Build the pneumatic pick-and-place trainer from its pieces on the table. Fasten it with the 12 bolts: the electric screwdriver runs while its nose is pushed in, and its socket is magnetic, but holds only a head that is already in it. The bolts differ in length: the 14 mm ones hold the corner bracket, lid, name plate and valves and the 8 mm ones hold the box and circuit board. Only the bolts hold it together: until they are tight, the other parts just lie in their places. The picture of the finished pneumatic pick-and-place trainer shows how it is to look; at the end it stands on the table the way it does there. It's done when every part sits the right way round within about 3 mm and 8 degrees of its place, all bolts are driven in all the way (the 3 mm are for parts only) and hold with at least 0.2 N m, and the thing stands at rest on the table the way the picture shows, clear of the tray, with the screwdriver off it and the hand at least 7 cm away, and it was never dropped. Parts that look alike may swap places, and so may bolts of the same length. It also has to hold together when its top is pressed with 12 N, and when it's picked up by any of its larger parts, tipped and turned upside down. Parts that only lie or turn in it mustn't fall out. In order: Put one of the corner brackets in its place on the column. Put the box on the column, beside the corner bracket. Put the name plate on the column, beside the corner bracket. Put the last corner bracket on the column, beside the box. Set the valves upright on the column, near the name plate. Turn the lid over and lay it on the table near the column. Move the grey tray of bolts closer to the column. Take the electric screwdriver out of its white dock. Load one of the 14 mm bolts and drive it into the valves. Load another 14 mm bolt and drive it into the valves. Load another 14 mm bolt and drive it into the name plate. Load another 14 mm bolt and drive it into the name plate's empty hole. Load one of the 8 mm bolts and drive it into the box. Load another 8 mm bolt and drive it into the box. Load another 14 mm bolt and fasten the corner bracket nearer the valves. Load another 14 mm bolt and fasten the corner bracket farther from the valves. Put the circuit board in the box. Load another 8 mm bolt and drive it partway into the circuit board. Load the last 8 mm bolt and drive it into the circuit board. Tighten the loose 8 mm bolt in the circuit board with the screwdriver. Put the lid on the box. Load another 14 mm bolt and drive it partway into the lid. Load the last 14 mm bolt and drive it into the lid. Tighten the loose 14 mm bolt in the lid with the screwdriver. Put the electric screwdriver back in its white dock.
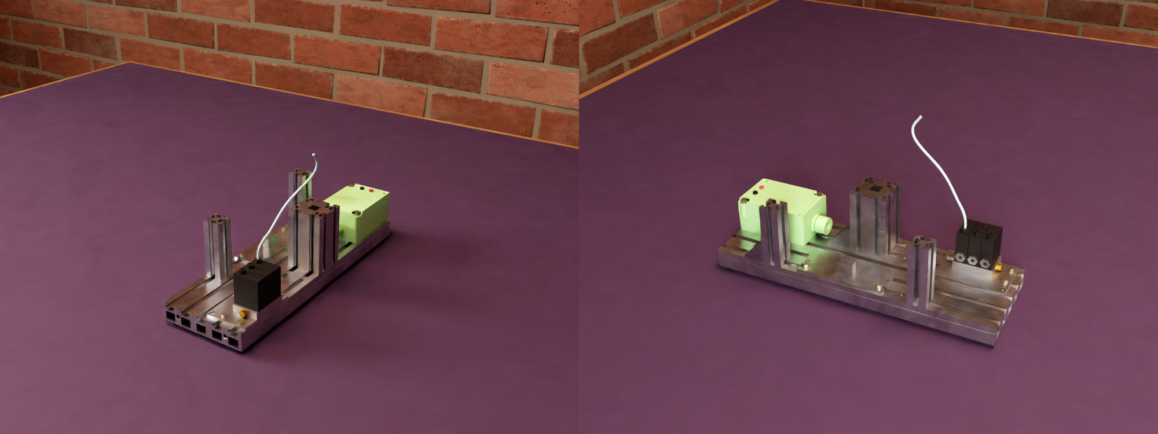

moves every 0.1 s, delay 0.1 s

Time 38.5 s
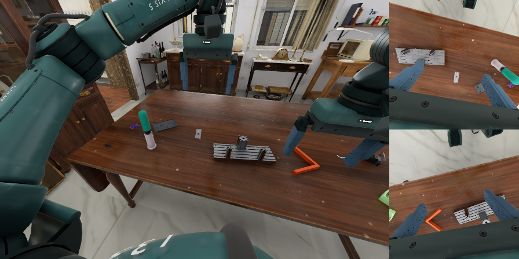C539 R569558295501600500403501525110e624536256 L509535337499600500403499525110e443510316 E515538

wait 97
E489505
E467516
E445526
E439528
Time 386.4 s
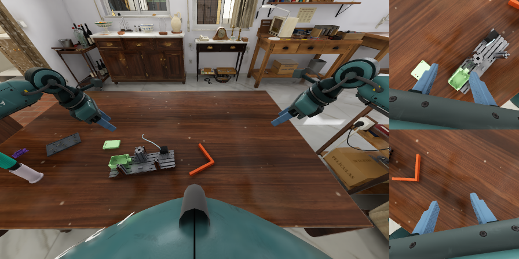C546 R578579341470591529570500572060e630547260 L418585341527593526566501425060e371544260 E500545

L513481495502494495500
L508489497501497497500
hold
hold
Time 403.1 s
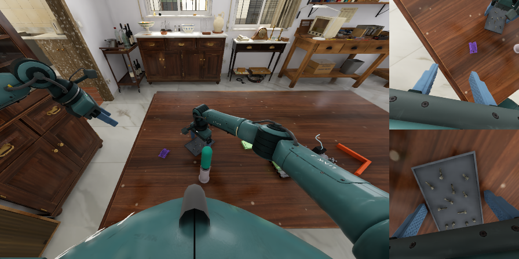C546 R508642361501600500434501575105e553568303 L422579340530591529570500429060e371542259 E500545

R500500500500500500460
R499500500500500500490
R499500500500500500490
R499500500500500500490
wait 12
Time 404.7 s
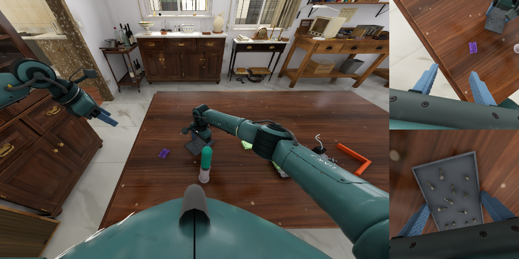C546 R508642361501600500434501575096e553568303 L422579340530591529570500429060e371542259 E500545

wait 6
R499497500
R499492500
R499484500
R500474501
R501464501
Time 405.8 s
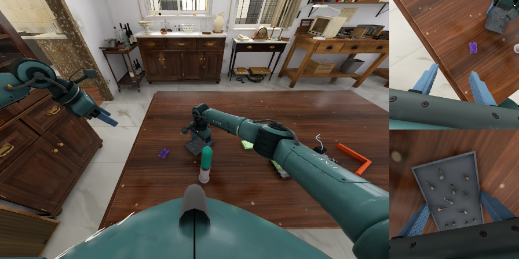C546 R507638360501600499434501575096e555566304 L422579340530591529570499429060e371542259 E500545

R501458500
R500456500
R499459500
R499467500
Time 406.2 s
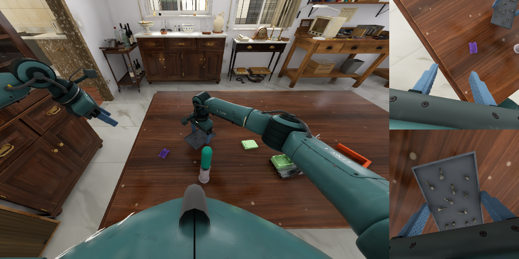C546 R508624360501600500434501575096e559560306 L422579340530591529570499429060e371542259 E500545

R500477500
R500488500
hold
hold
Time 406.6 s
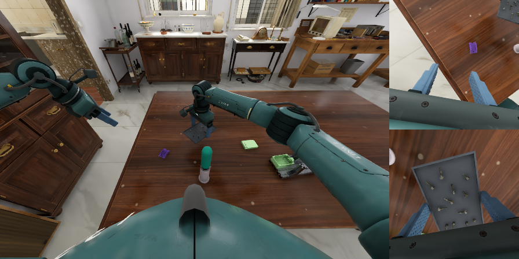C546 R507615360501600500434501575096e561556307 L422579340530591529570499429060e371542259 E500545

hold
R500497499
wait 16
B500497500
B500492500
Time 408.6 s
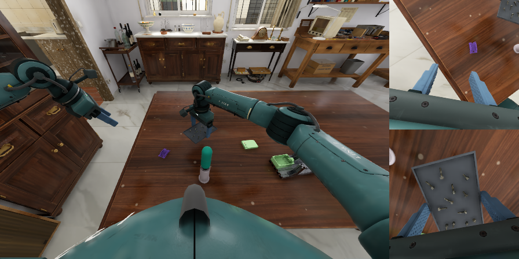C546 R507615360501600500434501575096e561556307 L422579340530591529570499429060e371542259 E500545

B501488500
B501489500
hold
hold
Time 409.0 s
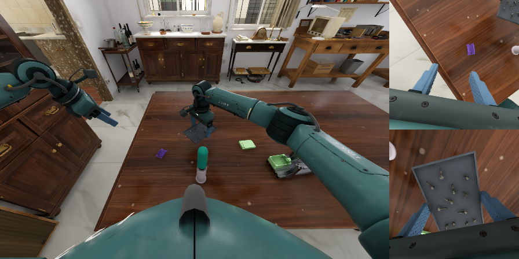C546 R507615360501600500434501575096e560556307 L422579340530591529570500429060e370542258 E500545

hold
hold
hold
hold
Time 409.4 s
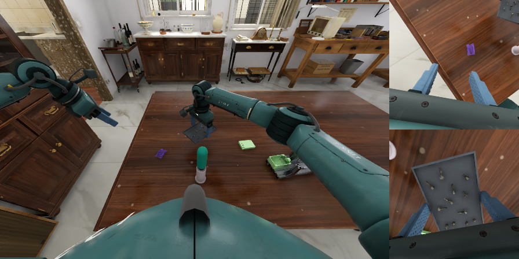C546 R507615360501600500434501575096e561556307 L422579340530591529570499429060e371542259 E500545

hold
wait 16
R501498499500499500500
R503499499500497500500
R505500499500495500500
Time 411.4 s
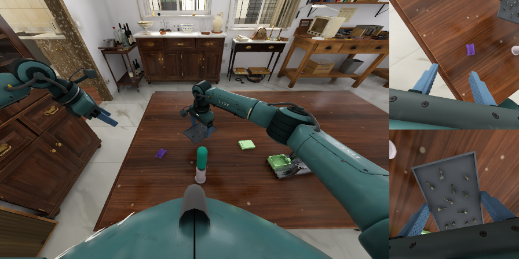C546 R508616360501600500434501575096e561556307 L422579340530591529570499429060e371542259 E500545

R506501499500493500500
R508503499500492500500
R510505499500490500500
R512506498500488500500
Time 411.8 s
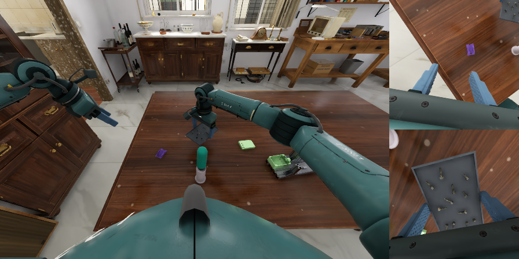C546 R511618360501600500426501567096e563557307 L422579340530591529570499429060e371542259 E500545

R513507498500486500500
R514508498500485500500
R515509498500485500500
R514508497500484501500
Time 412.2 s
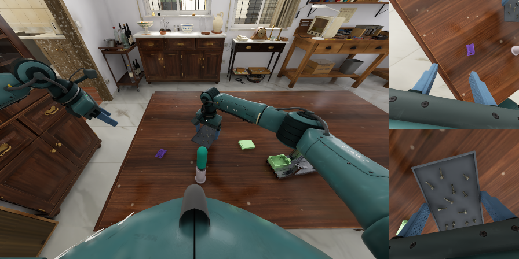C546 R517623359501600500412501548096e569559305 L422579340530591529570499429060e371542259 E500545

R515508498500484500500
R515508498500484500500
R514509498500485500500
R514509498500485500500
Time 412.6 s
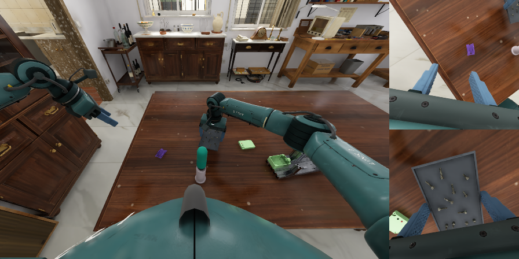C546 R522627358501600500404501528096e573561304 L422579340530591529570499429060e371542259 E500545

R513509499500486500500
R512508498500488500500
R511509498500490500500
R508509498500492500500
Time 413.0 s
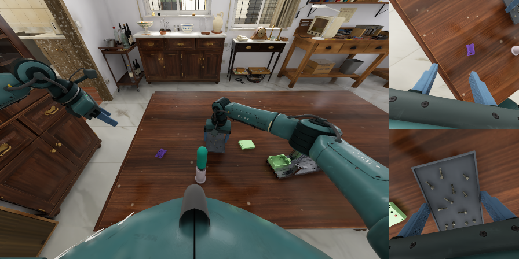C546 R528633357500600500400500507096e578563302 L422579340530591529570500429060e371542259 E500545

R506508499500493500500
R504506499500495500500
R502505500
R501504500500499500500
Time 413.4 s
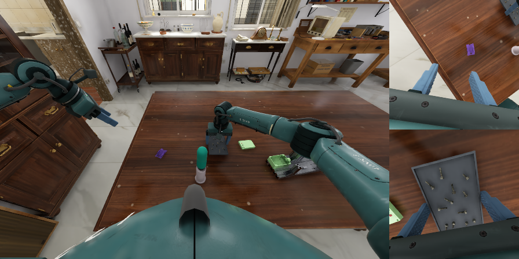C546 R530637357500600500400500500096e578564302 L422579340530591529570500429060e371542259 E500545

R500502500
R500500499
hold
hold
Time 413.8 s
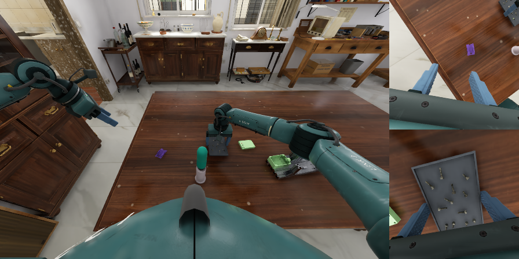C546 R530639357500600500400500499096e578565301 L422579340530591529570500429060e371542259 E500545

R500497500
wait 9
R500498500
R500499500
R500501500
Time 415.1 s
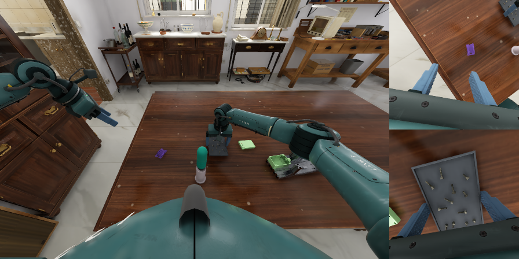C546 R530639357500600500400500499096e578565301 L422579340530591529570500429060e371542259 E500545

R500501500
R500500500
R500499500
R499499500
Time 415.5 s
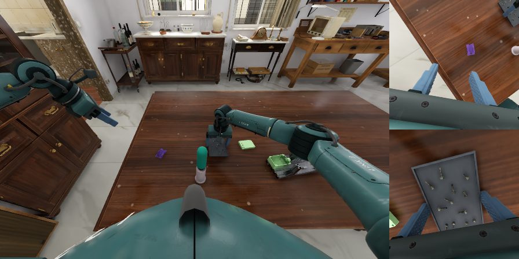C546 R531641357500600500400500499096e577566301 L422579340530591529570500429060e371542259 E500545

R499499500
R499499500
R500499499
hold
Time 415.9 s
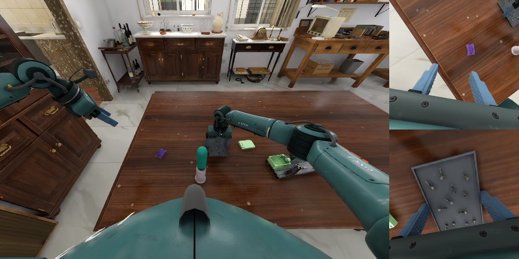C546 R530642357501600500400501500096e577566301 L422579340530591529570500429060e371542259 E500545

R500497500500500500500
hold
hold
hold
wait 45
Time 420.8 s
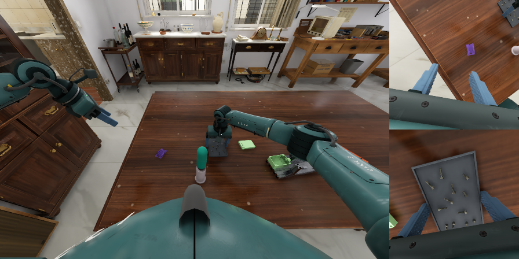C546 R530642357501600500400501499096e577566301 L422579340530591529570500429060e371542259 E500545

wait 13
R500500499500500500514
hold
hold
hold
R500500500
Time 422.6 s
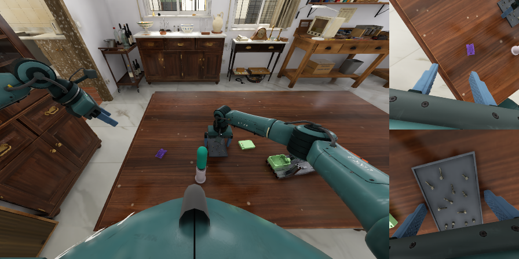C546 R530641358501600500400501500110e577566302 L422579340530591529570500429060e371543259 E500545

R500498500
R500494500
R500489499 L500500501500499499500
R500483498500501500497
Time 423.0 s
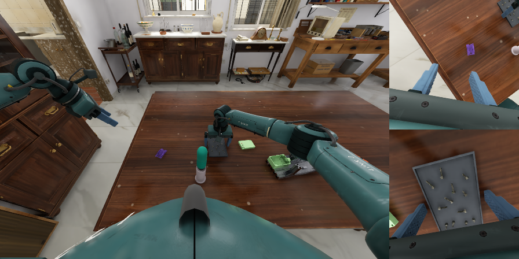C546 R530640358501600500400501500110e577566302 L422579340530591529570500429060e371542259 E500545

R499478496500504500507
R497473492500509500494
R493469486500515500500
R490466480500520500487
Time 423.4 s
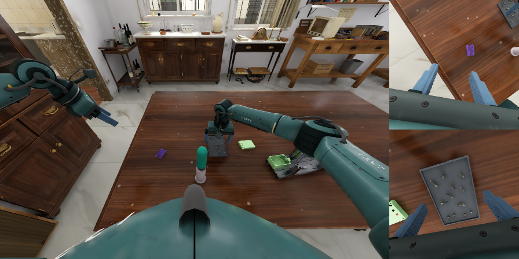C546 R529630355501600501400501509102e582561302 L422579340531591529571499430060e371543259 E500545

R487463475499524500500
R486460473499527500493
R485459472499527500500
R485459472499526500492
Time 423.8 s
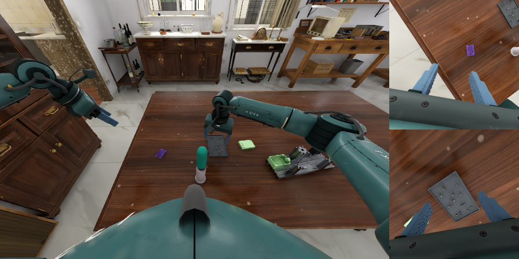C546 R524614345501600500410500543086e586556302 L422579340531591529571499430060e371543259 E500545

R486460472499526500500
R486460472500526500493
R486460472500526500500
R485461472499526500492e495482505
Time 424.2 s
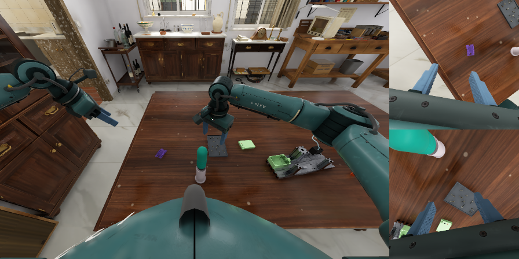C546 R518597333501600501432500573071e587550303 L422579340531591529571499430060e371543259 E500545

R485461472499528500500e494473506
R485463472499529500496e495463505
R487467474499530500500e495462503 L500499500
R488473477500531500500 Le500499499
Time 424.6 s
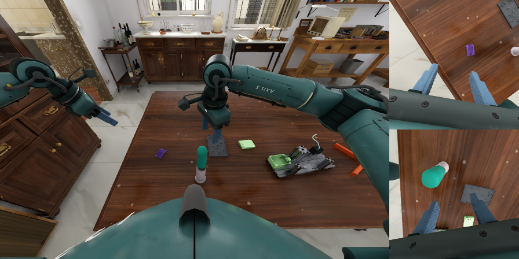C546 R512581321500600500466500594059e584537305 L422580340531591529571499430060e371542259 E500545

R489482479500532500500e493484502
R491492482499531500500
R493499487499529500500 L500498501501500500500
R496508491500524500500
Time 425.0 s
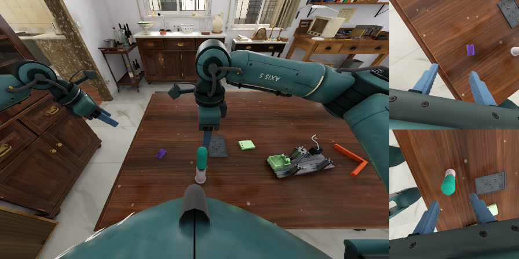C546 R508575313500600500510500599059e581533306 L422580340531591529571499430060e371544259 E500545

R498515494500519500500
R499516497500512500500
R499513499500505500500
R499508500
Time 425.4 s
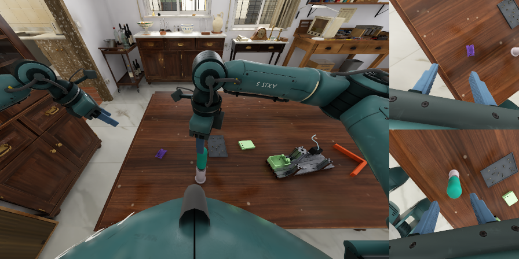C546 R507580311500600500533500594059e581535306 L422580340531590530571499430060e371544258 E500545

R500503500
hold
hold
hold
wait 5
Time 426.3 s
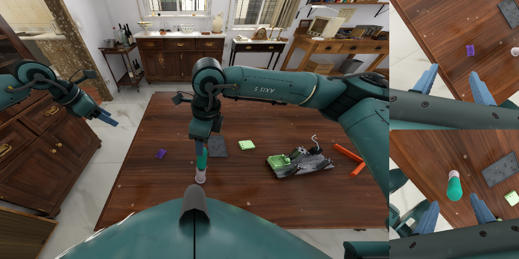C546 R507582311500600500533500594059e581536306 L422580340531590530571499430060e371544259 E500545

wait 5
R500501500
R500504500500501500500
R500508500
R500514501499501501500
R500520501
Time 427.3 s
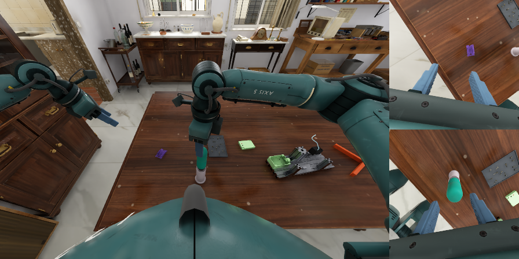C546 R507584311500600500534500594059e581537306 L422580340531590530571499430060e371544259 E500545

R500524501
R500525500
R500526500
R500526500
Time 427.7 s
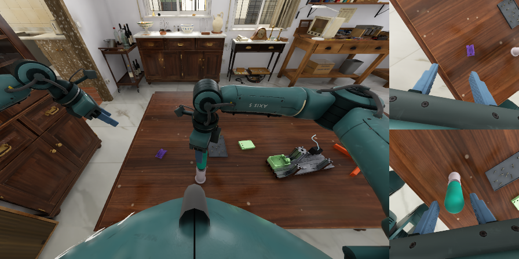C546 R507595311499600499535501594059e582543305 L422580340531590530571499430060e371544259 E500545

R500526500
R500524500
R500518500
R500514500
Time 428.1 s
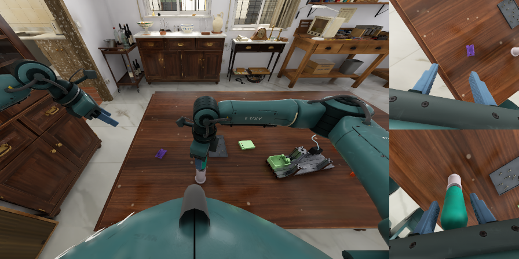C546 R507605311499600499535501594059e582548305 L422580340531590530571499430060e371544258 E500545

R500509500
R500505500
R500502500
hold
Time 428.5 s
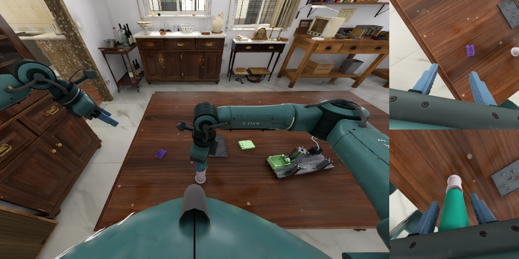C546 R507608311499600499535501594059e582550305 L422580340531590530571499430060e371544259 E500545

hold
R500500500500500500460
R500500500500500500460
R500500500500500500460
R500500500500500500460
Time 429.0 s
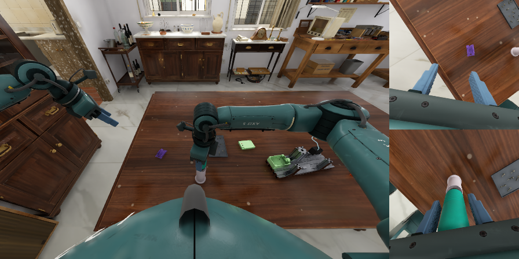C546 R507608311499600499535501594048e582550305 L422580340531590530571499430060e371544259 E500545

R500500500500500500462
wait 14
R500499500
R500497500
R500492500
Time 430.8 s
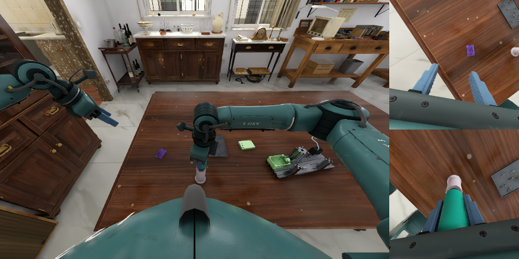C546 R507608311499600499535501594037e582550305 L422580340531590530571499430060e371544258 E500545

R500486500
R500479500
R500475500
R500470500
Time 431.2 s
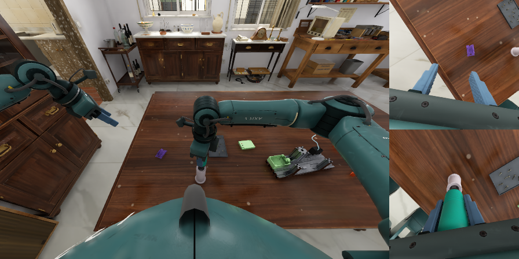C546 R507600311499600499535501594037e582546305 L422580340531590530571499430060e371544258 E500545

R500468500
R500465500
R500464500
R504467500
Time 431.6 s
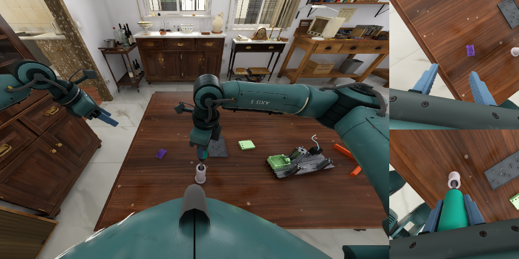C546 R507586311499600499535501594037e582539306 L422580340531590530571499430060e371544258 E500545

R510471501
R520479503
R531486504
R541493505
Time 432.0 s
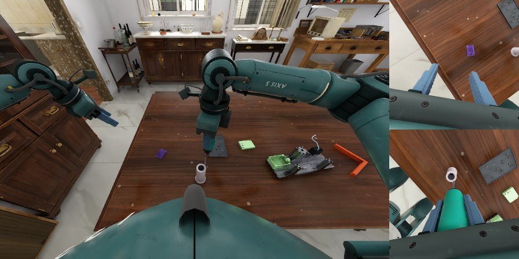C546 R515577312499600499535501594037e589535303 L422580340531590530571499430060e371544258 E500545

R547496506e542499478
R549499506
R551500506
R551501506
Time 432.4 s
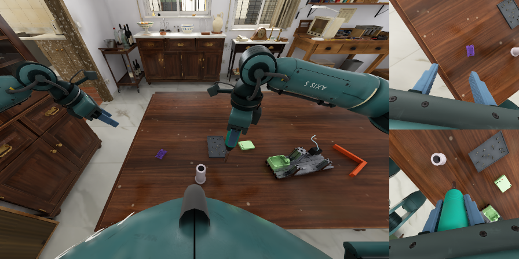C546 R536578315499600499535501594037e606536292 L422581340531590530571499430060e371544258 E500545

R550500506
R551499506
R551499506
R552499507
